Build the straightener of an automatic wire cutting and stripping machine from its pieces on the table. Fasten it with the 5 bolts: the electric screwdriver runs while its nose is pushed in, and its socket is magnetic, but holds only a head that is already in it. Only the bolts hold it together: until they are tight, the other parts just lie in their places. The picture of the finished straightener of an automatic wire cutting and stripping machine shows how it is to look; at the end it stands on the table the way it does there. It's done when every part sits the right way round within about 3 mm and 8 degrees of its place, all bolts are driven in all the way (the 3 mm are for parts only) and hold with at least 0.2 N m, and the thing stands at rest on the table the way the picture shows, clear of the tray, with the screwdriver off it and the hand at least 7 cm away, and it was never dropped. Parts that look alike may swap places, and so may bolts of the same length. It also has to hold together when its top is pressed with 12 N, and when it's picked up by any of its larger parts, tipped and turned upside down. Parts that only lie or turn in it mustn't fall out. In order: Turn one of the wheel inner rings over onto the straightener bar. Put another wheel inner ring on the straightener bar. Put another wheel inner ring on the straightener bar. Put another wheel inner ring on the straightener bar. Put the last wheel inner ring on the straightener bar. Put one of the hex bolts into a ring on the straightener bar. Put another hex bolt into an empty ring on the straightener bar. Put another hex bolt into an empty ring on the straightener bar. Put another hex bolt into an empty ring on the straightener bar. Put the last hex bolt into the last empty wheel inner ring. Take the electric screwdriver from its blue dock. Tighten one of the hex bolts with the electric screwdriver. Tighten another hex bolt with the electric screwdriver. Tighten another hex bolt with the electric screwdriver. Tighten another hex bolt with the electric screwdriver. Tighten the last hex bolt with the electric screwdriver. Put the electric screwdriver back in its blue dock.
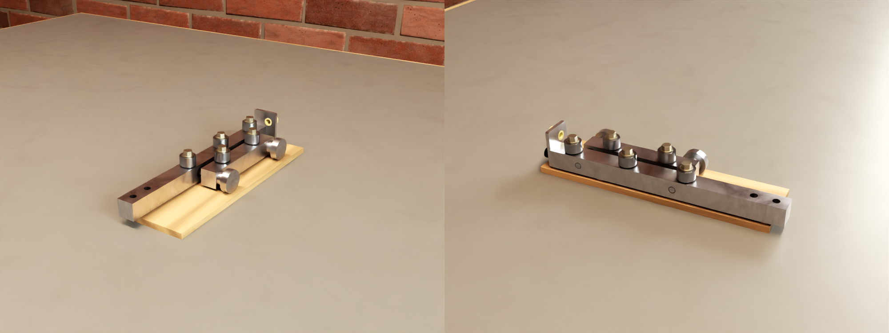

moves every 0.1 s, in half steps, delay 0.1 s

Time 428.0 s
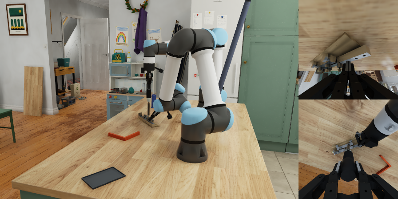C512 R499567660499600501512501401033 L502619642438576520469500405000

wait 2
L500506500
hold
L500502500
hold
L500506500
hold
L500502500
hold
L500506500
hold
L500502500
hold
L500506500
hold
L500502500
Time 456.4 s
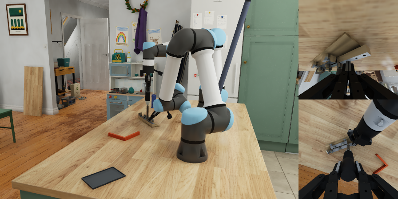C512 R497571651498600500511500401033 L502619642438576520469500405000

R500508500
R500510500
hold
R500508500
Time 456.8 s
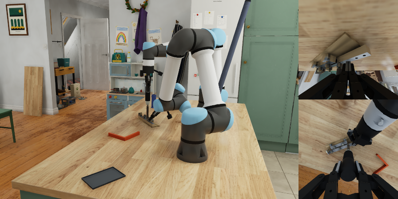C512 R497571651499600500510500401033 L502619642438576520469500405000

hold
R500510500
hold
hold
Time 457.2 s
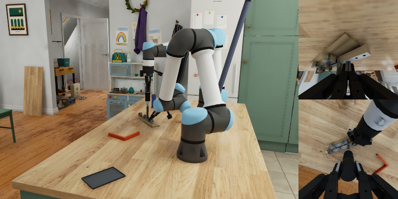C512 R497571651499600500510500401033 L502619642438576520469500405000

R502510499
hold
hold
R500510500
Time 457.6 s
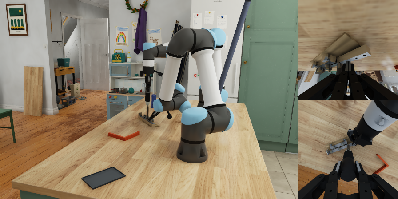C512 R498572651498600500510500401033 L502619642438576520469500405000

hold
R500510500500502500500
R500498500500502500500
hold
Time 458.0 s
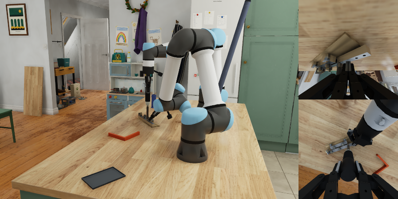C512 R497572651499600500510500401033 L502619642438576520469500405000

hold
hold
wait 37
L500502500
R500502500 L500506500500500500514
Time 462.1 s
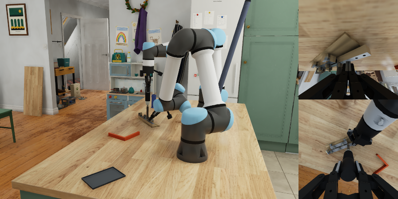C512 R497571651499600500510500401033 L502619642438576520469500405000

R500488500 L500506500500500500508
R501466502
R503440512
R504422526
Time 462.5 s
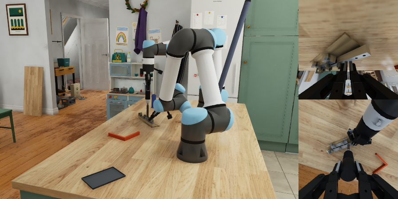C512 R498565652498600500510500401033 L502618642438576520469500405006

R506428554 L502494499
R508442581 L507476497
R508460598 L515454494
R509474604 L523438493
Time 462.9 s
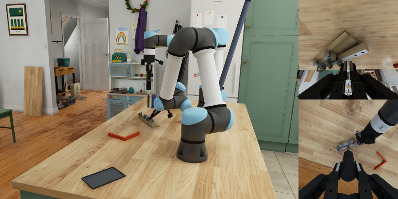C512 R499552667498600499510500401033 L503614642438576520469500405006

R510484608502502499500 L527430492
R511486610 L528426489
R510488608 L528432489
R512488611502502499500 L529438491500500500534
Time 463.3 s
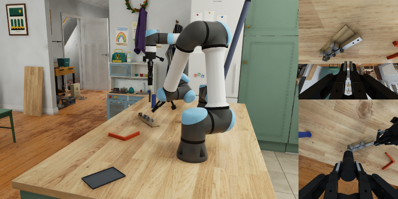C512 R501549688498600499510500400033 L509600640438576520469500405006

R511490610 L525450492
R510488612 L523456493
R509488610502502499500 L517468495
R510488612 L514476497
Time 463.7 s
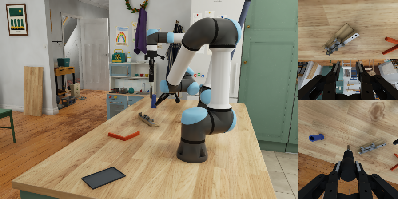C512 R504547715499600499508499400033 L514589638438576521469500405040

R512490611 L507484497
R512490611503502501500
R512494607
R511500605
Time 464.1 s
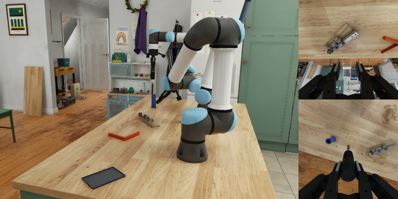C512 R506545736498600500507500400033 L515587638438576520469500405040

R510504597 L500500500
R508508585
R504510571
R504512559
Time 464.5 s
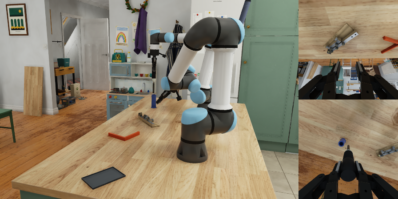C512 R509547755498600500507500400033 L515587638438576520469500405040

R503512546
R502510533
R502504521
hold
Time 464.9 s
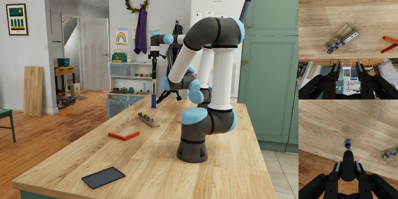C512 R509550765498600500507500400033 L515587638438576520469500405040

hold
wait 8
R500500500
R499512503
R499526503
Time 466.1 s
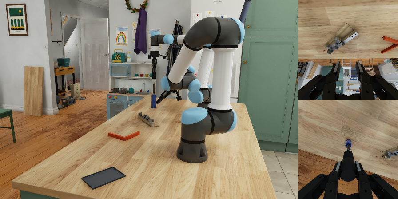C512 R509550765498600500507501400033 L515587638438576520469500405040

R500544500
R500554500
R500560500
R500564500
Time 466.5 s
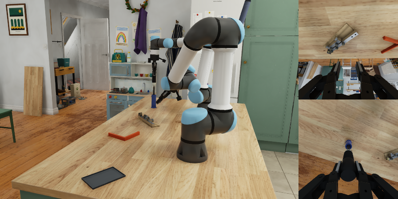C512 R509560765499600500507500400033 L515587638438576520469500405040

R500562500
R500556500
R502548499
R502540499
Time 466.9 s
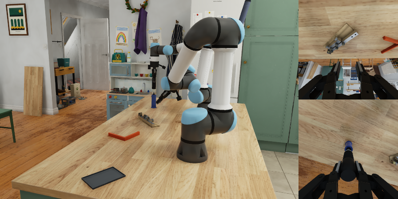C512 R509573765499600500507500400033 L515587638438576520469500405040

R500526500
R500518500
R500508500
hold
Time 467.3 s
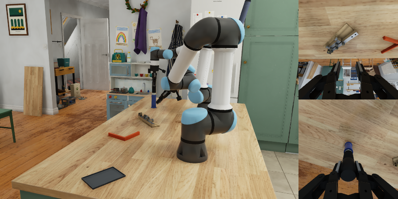C512 R509579765499600500507500400033 L515587638438576520469500405040

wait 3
R501504502502502499517
hold
R500504500
hold
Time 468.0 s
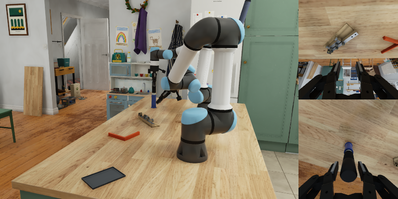C512 R509579765499600500506500400049 L515587638438576520469500405040

R500496500
R500482500
R500466500
R500456500
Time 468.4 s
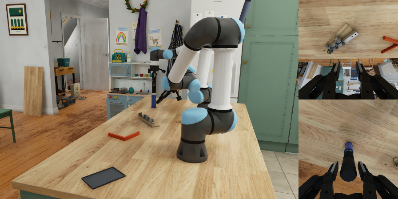C512 R509578765499600501506501400050 L515587638438576520469500405040

R500456500
R500460500
R500466500
R500472500
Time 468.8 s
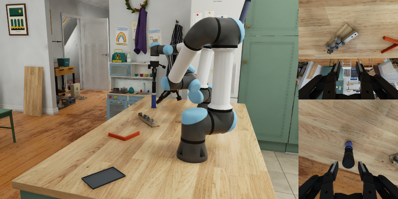C512 R509568765499600501506501400050 L515587638438576520469500405040

R500482500
hold
R500498500
hold
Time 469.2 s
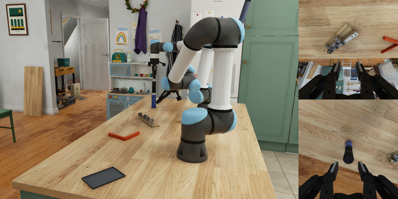C512 R509564765499600501506501400050 L515587638438576520469500405040

hold
hold
hold
hold
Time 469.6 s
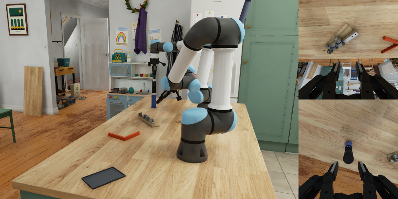C512 R509564765499600501506501400050 L515587638438576520469500405040

hold
hold
hold
hold
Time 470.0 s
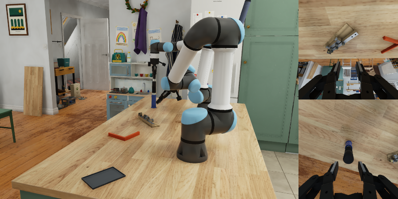C512 R509564765499600501506501400050 L515587638438576520469500405040

done
